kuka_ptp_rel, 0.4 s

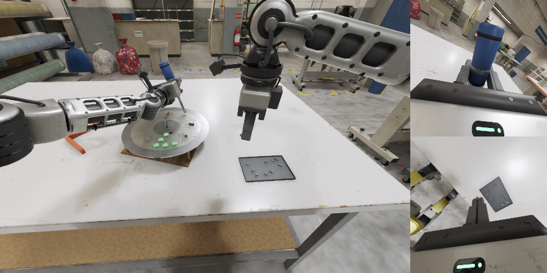R joints 101 36 -81 103 -78 102 2, 414 -122 168, 0 1 -100, 93 -38 0, 2. L joints 89 19 -107 62 -21 -31 -40, 755 68 172, 96 -27 0, -26 -91 33, 34. Torso joints 266. Base. Head -4 38. Camera 126 -6 391, 79 -6 -62, -7 -100 0

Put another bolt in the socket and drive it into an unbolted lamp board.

R: PTP_REL {A1 0.05, A2 0.04, A3 0.04, A4 0.17, A5 0.03, A6 0.01, A7 0.13}
R: GRIP(0.4)
L: PTP_REL {A1 0.35, A2 0.91, A3 0.79, A4 0.65, A5 0.96, A6 0.61, A7 0.78}
L: GRIP(0.0)
